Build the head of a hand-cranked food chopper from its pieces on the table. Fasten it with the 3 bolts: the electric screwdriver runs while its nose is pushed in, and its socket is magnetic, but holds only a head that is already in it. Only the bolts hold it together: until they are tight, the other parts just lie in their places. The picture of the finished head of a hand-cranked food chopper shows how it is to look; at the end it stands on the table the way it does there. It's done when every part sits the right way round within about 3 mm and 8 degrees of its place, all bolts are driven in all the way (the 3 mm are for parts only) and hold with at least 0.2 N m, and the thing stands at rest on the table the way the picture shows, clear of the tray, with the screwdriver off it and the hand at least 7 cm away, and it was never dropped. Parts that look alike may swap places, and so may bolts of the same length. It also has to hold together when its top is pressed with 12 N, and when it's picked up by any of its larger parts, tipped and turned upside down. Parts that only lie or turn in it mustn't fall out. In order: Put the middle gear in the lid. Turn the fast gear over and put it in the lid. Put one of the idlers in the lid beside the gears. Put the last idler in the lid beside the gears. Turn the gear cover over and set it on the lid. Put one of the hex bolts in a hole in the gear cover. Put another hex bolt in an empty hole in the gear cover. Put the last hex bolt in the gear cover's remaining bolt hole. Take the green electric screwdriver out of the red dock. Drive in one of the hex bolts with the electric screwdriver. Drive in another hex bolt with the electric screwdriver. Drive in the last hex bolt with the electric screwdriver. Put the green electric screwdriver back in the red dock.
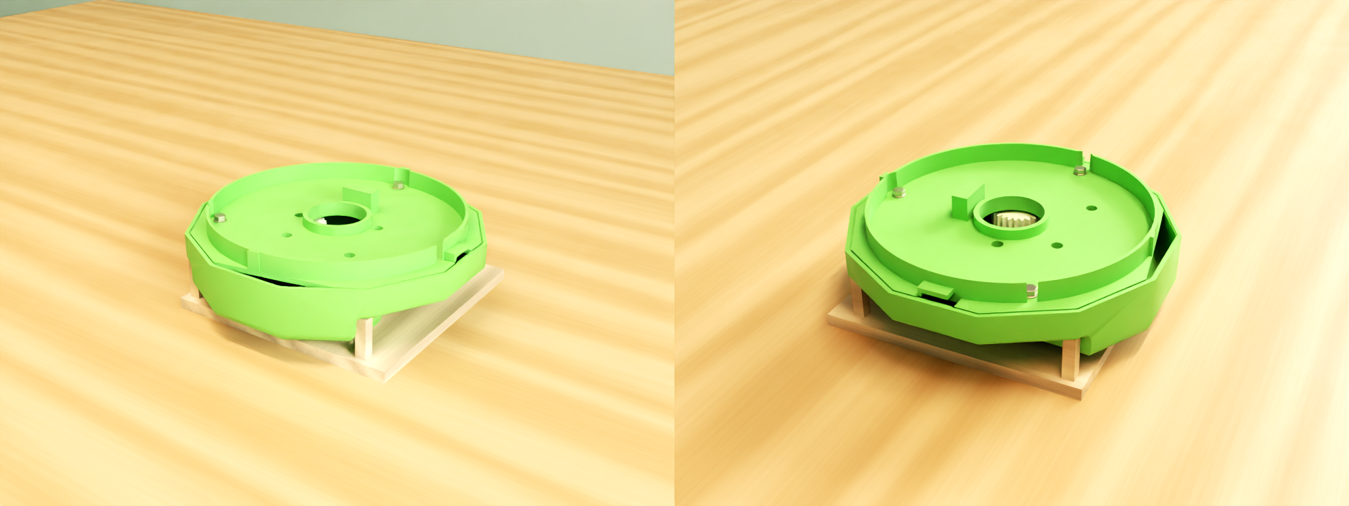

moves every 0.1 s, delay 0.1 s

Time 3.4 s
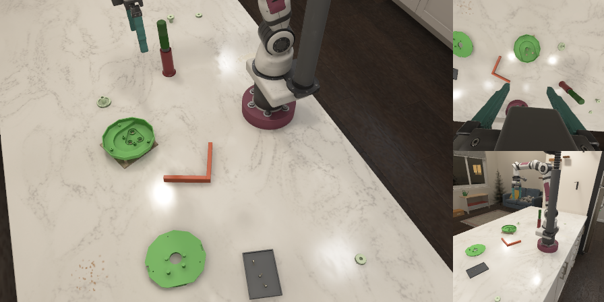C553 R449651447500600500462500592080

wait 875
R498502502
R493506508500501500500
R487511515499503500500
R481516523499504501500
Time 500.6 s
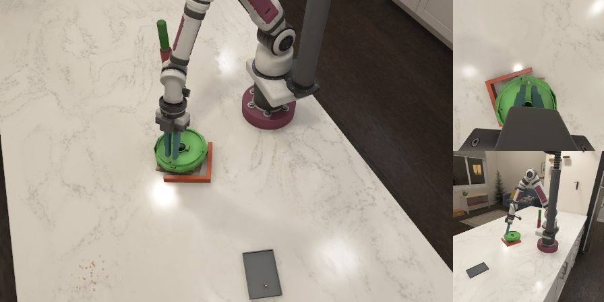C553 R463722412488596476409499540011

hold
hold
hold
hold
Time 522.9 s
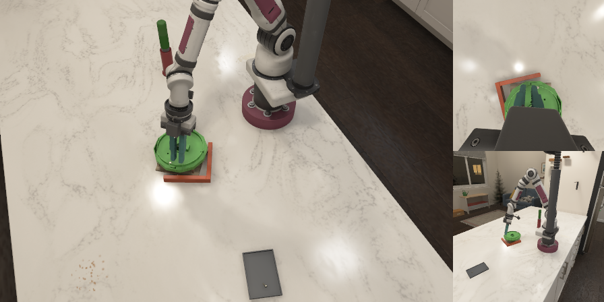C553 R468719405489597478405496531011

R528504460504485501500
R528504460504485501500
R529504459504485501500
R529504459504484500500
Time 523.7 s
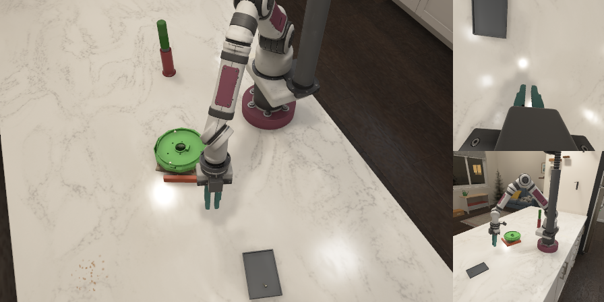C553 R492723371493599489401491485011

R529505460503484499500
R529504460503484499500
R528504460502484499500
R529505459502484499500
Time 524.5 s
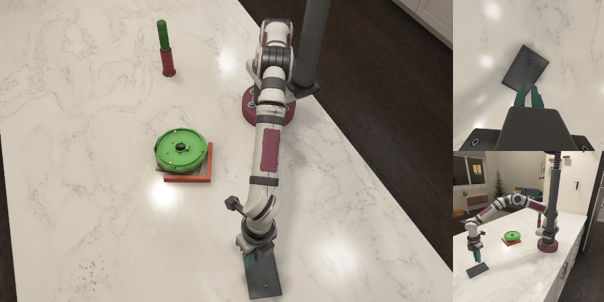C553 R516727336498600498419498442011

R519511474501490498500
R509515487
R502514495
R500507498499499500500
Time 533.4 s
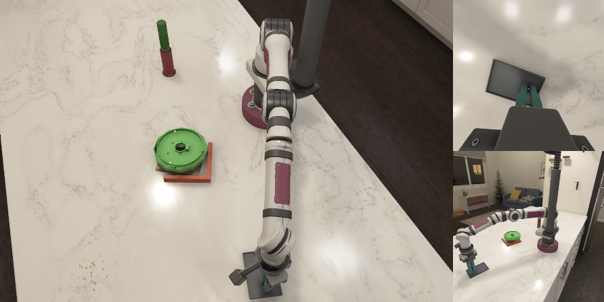C553 R522735327500600501538501408006

hold
hold
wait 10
R500497499499500502500
R499493499497500506500
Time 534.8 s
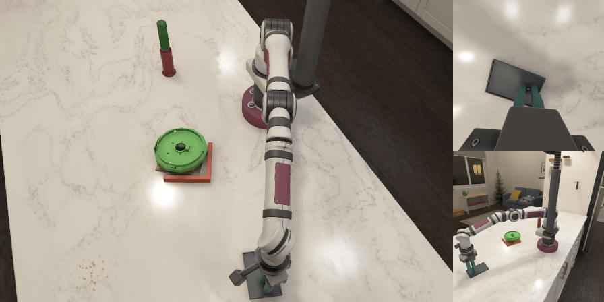C553 R522736327500600501538501408011

R499494500496500510500
R499498500494500514500
R499500500493500516500
R499499500494500516500
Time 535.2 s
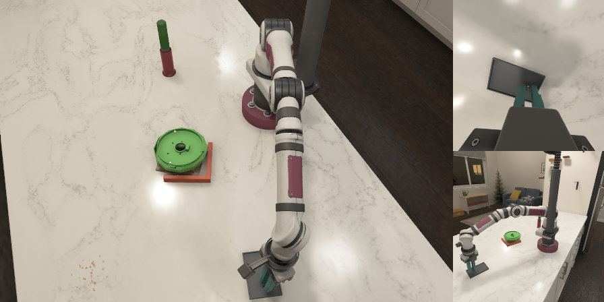C553 R522734326486599494538500407011

R499499499494500516500
R499499499493500516500
R499499500493500516500
R499498500494500516500
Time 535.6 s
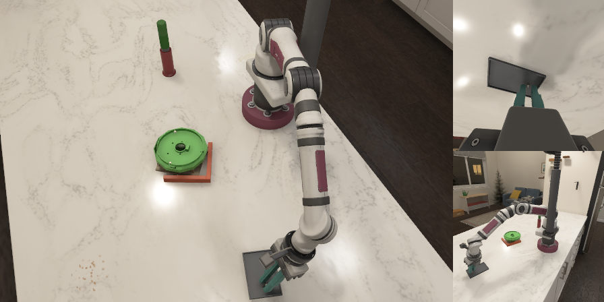C553 R521733326463591485538500408011

R499498500494500516500
R500498500493500516500
R500498500493500516500
R500498500493500517500
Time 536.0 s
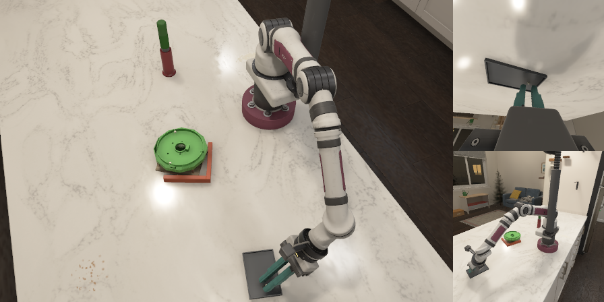C553 R521732326442578476538500408011

R500497500493500517500
R500497500494500516500
R500498500494500516500
R500497500493500515500
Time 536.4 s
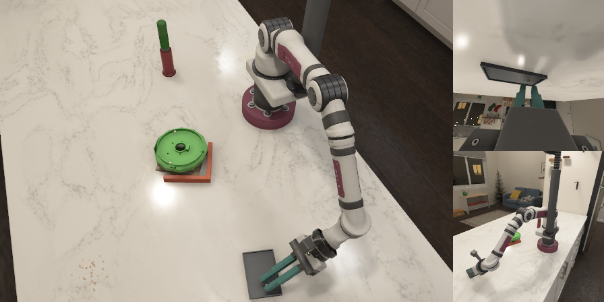C553 R521731326425559469538500408011

R500497501494500513500
R501498500496500510500
hold
R500500500499500502500
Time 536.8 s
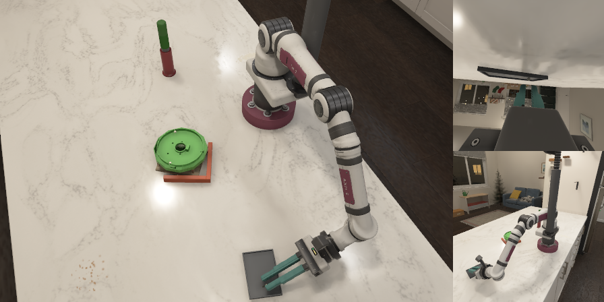C553 R521730326416541465538500408011

hold
hold
hold
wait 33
R500502501500499500500
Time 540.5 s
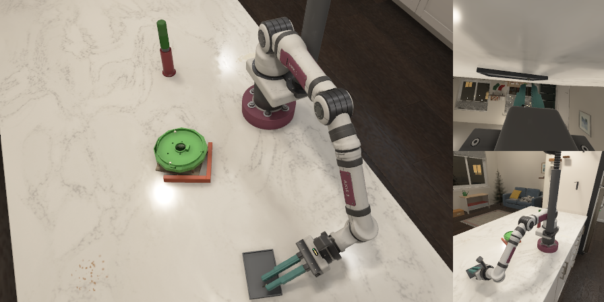C553 R521730326415539465538500408011

R501505502500497500500
R501506501
R500505500
R500504500
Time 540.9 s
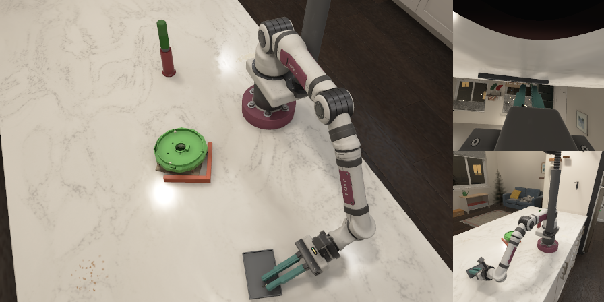C553 R522732326416539462541500409011

R500504500
R500503500
R500502500500500500497
R500501500500500500507
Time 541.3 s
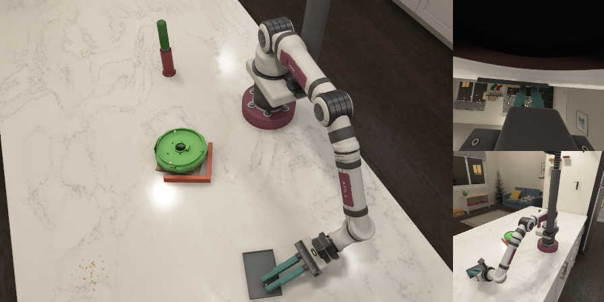C553 R521733326416539462541500409011

hold
R500500500500500500497
hold
hold
hold
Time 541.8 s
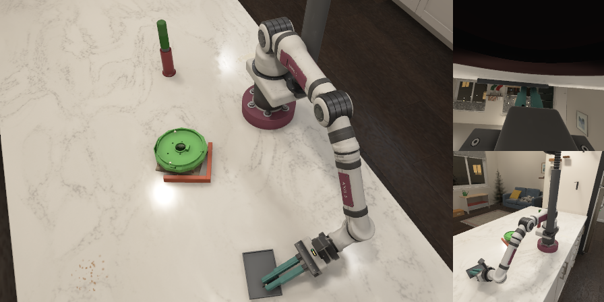C553 R521734326416539462541500409006

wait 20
R500498500
R498490501501500499500
R494484504501501498500
R482487513503504494500
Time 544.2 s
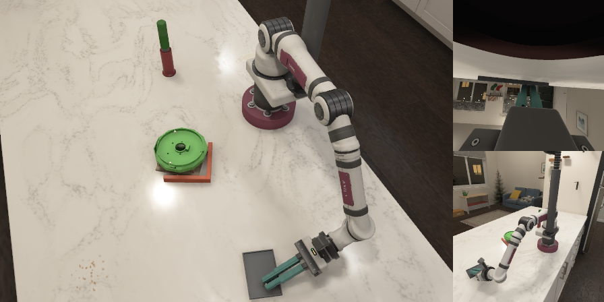C553 R521732326416540463541500409006

R471491523506507490500
R466493530507508487500
R465494533507509486500
R466494534507509486500
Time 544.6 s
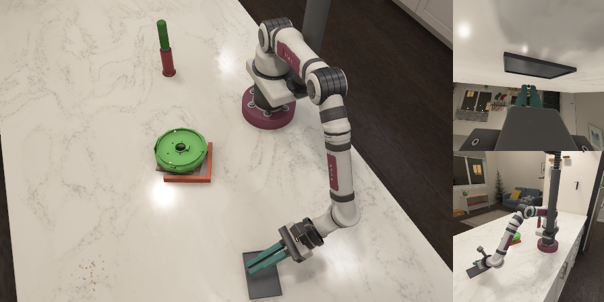C553 R510727335420553472534501406006

R468495536507509485500
R470495537506509485500
R472495537505510485500
R475495538505509484500
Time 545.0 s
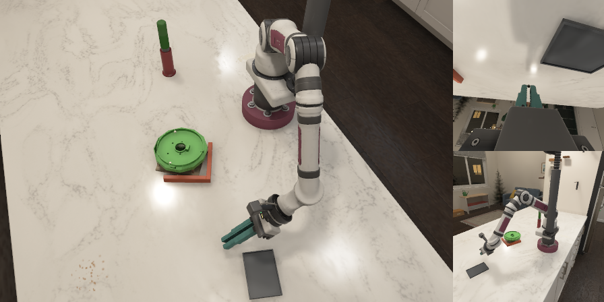C553 R497725351431571486523503403006

R477495539505509484500
R479495539504509484500
R482495538503509484500
R484495539502508484500
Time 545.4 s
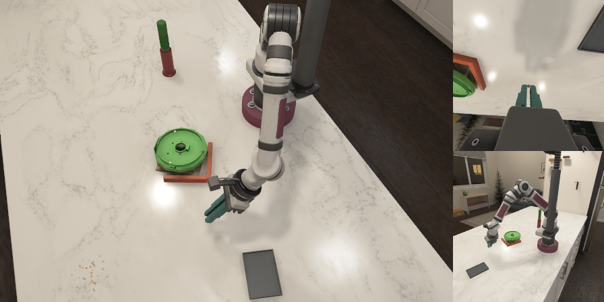C553 R487723367450586498512505401006

R486495540502508484500
R488496539501508484500
R490496538501508484500
R492495538500508484500
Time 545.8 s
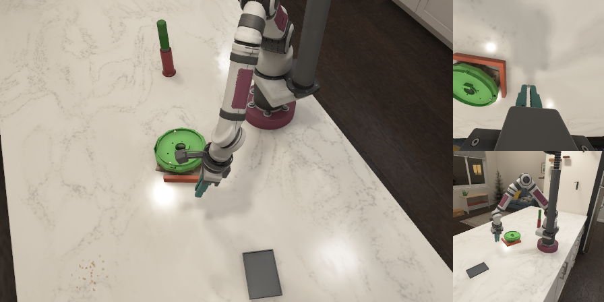C553 R481721382469595504503505400006

R495495538499508484500
R497496538499508484500
R498496537498508484500
R500496536497508484500
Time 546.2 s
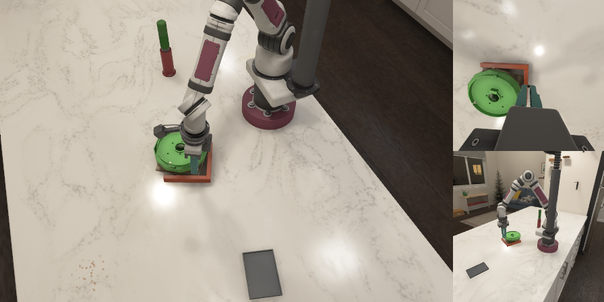C553 R479719401497600504491503400006

R502497535497508484500
R504500532496507485500
R505504527496506487500
R503511516498504492500
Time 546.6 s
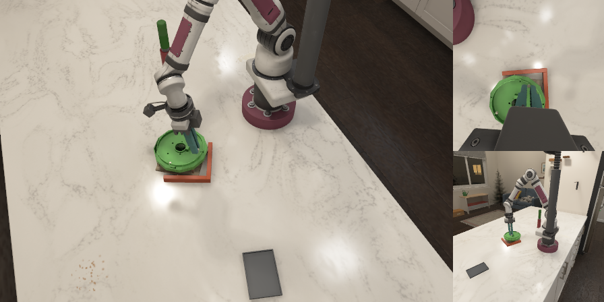C553 R480717416520598496480500402006

R501514506
R500510501
hold
hold
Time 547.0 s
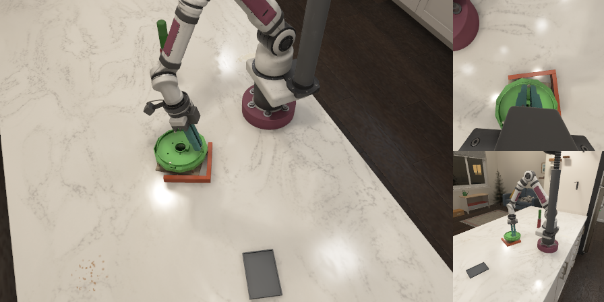C553 R481722420527596493476500403006

hold
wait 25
R500502500499500500500
R500503500498500501500
R500504500
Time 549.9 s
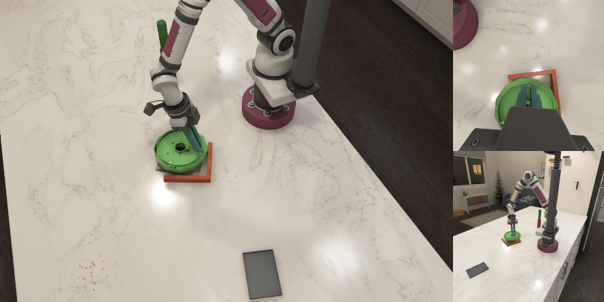C553 R481722420526596493476499403006

R500504500
R500503500
R500502500
R499502500
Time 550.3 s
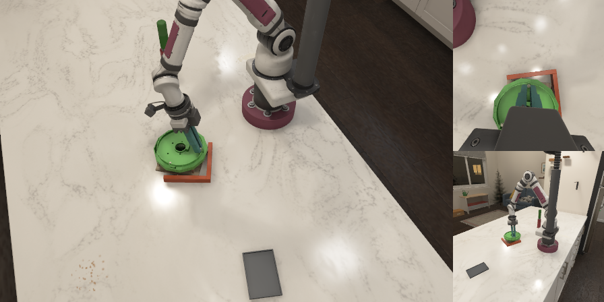C553 R481724420526596492476498403006

R500502500
R500502500
hold
R500501500
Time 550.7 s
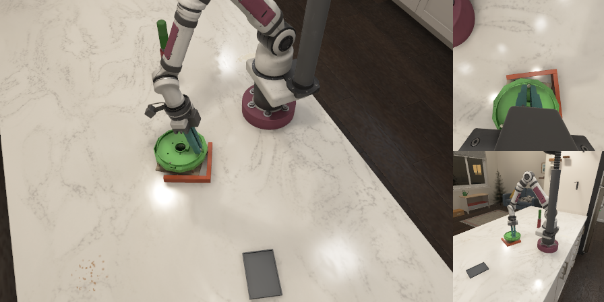C553 R481725420526596492476498403006

R500502500
hold
hold
hold
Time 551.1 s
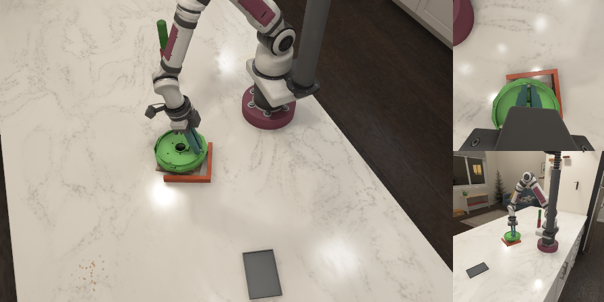C553 R481726420526596492476498403006

hold
hold
hold
hold
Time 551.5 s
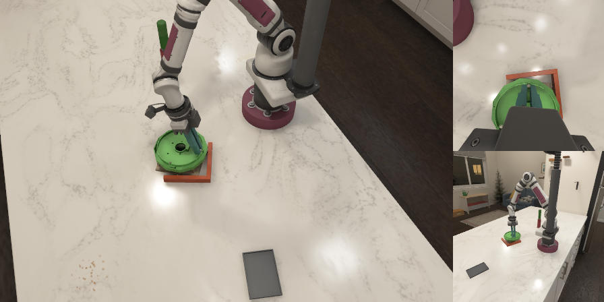C553 R481726420526596492476498403006

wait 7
R500500500500500500505
hold
hold
hold
R499498500
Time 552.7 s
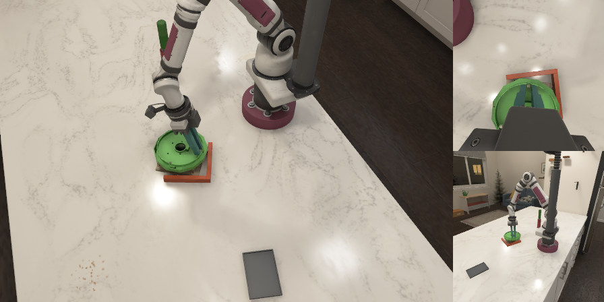C553 R481726420526596492476498403011

R498494501
R498491501
R498491501
R499494500
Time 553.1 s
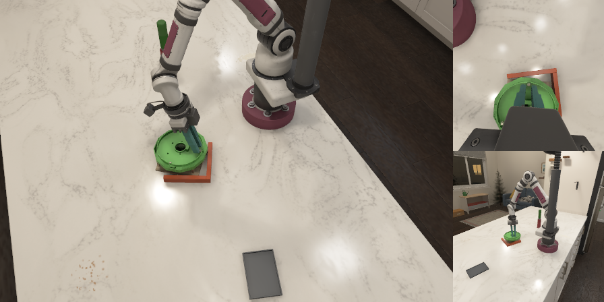C553 R480723420525596492476498403011

R499497500
hold
R500500500
hold
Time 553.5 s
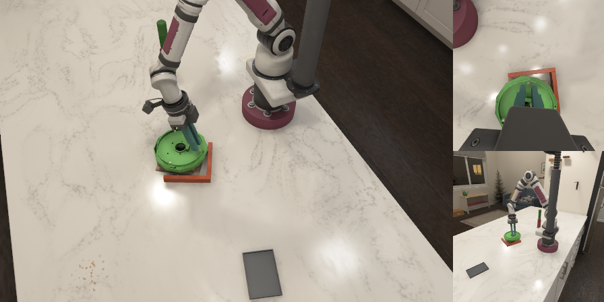C553 R479722420526596492476498403011

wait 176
R498495501500501500500
R494487503500502500500
R485481510500506501500
R477478518501511502500
